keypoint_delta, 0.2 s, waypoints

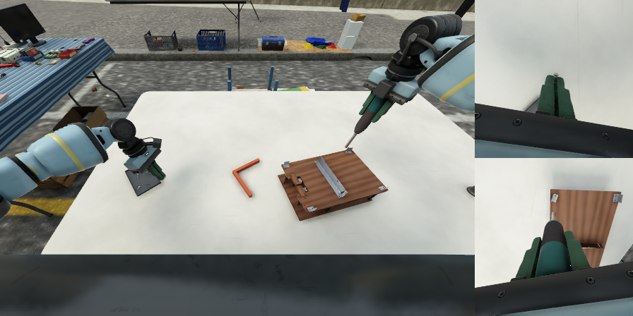R 413 331 435, 1 100 0, 50 0 -87, 33. L -287 542 342, 34 92 -20, -26 -11 -96, 2. Base. Camera 603, 0 78 62, 100 0 0

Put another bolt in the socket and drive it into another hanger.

R455495484516500473484500527 L521505499540470471547472478 B500500500
